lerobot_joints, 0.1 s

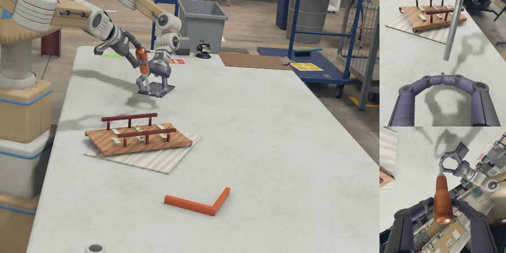R joints 80 31 -98 112 -20 -21 44, 425 26 225, 37 76 -53, -44 65 63, 29, tips 0 -24 145, 0 22 146. L joints 54 38 -73 67 -54 24 127, 417 165 51, 0 -76 -65, -96 -18 21, 0, tips 0 6 129, 0 -6 129. Torso joints 524. Base. Camera 1027 -1787 739, -21 91 -36, 96 26 9
{"right_j1.pos": 79.6, "right_j2.pos": 30.9, "right_j3.pos": -97.6, "right_j4.pos": 112.0, "right_j5.pos": -20.5, "right_j6.pos": -21.3, "right_j7.pos": 43.8, "right_grip.pos": 23, "right_thumb_x.pos": 0.0, "right_thumb_y.pos": -23.7, "right_thumb_z.pos": 145.2, "right_index_x.pos": 0.0, "right_index_y.pos": 21.7, "right_index_z.pos": 145.8, "left_j1.pos": 54.3, "left_j2.pos": 38.3, "left_j3.pos": -73.3, "left_j4.pos": 66.8, "left_j5.pos": -53.9, "left_j6.pos": 24.5, "left_j7.pos": 127.1, "left_grip.pos": 0, "left_thumb_x.pos": 0.0, "left_thumb_y.pos": 6.2, "left_thumb_z.pos": 128.7, "left_index_x.pos": 0.0, "left_index_y.pos": -6.0, "left_index_z.pos": 129.4, "t1.pos": 524.0, "forward.pos": 0.0, "left.pos": 0.0, "turn_left.pos": 0.0}

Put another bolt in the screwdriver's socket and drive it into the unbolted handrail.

{"right_j1.pos": 79.6, "right_j2.pos": 31.0, "right_j3.pos": -97.5, "right_j4.pos": 112.1, "right_j5.pos": -20.4, "right_j6.pos": -21.2, "right_j7.pos": 43.8, "right_grip.pos": 11, "right_thumb_x.pos": 0.0, "right_thumb_y.pos": 0.0, "right_thumb_z.pos": 135.3, "right_index_x.pos": 0.0, "right_index_y.pos": -12.1, "right_index_z.pos": 129.2, "left_j1.pos": 54.3, "left_j2.pos": 38.3, "left_j3.pos": -73.3, "left_j4.pos": 66.8, "left_j5.pos": -53.9, "left_j6.pos": 24.5, "left_j7.pos": 127.1, "left_grip.pos": 0, "left_thumb_x.pos": 0.0, "left_thumb_y.pos": 5.0, "left_thumb_z.pos": 127.9, "left_index_x.pos": 0.0, "left_index_y.pos": -2.3, "left_index_z.pos": 126.7, "t1.pos": 524.1, "forward.pos": 0.0, "left.pos": 0.1, "turn_left.pos": 0.0}
